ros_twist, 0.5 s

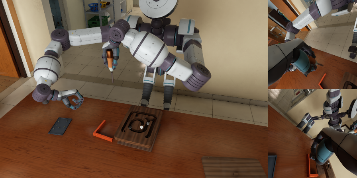R 617 -382 125, -4 53 -84, -88 38 29, 0, tips 24 50 133, 28 66 135, 9 55 82. L 520 -190 396, 10 -1 -99, 57 82 5, 24, tips 21 -33 153, 34 -77 154, 9 -78 154. Base. Camera 1540 242 971, -79 -23 -56, -27 96 -2

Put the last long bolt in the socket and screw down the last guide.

right_twist: {linear: {x: -0.074, y: 0.171, z: 0.111}, angular: {x: 0.97, y: -0.20, z: 0.51}}
right_gripper: {position: 0.000}
right_thumb: {thumb_x: 0.000, thumb_y: 0.000, thumb_z: 0.000}
right_index: {index_x: 0.000, index_y: 0.002, index_z: 0.001}
right_middle: {middle_x: 0.000, middle_y: 0.000, middle_z: 0.000}
left_twist: {linear: {x: 0.000, y: 0.000, z: 0.000}, angular: {x: 0.00, y: 0.00, z: 0.00}}
left_gripper: {position: 0.009}
left_thumb: {thumb_x: 0.000, thumb_y: 0.000, thumb_z: 0.000}
left_index: {index_x: 0.000, index_y: 0.000, index_z: 0.000}
left_middle: {middle_x: 0.000, middle_y: 0.000, middle_z: 0.000}
cmd_vel: {linear: {x: 0.000, y: 0.000}, angular: {z: 0.000}}
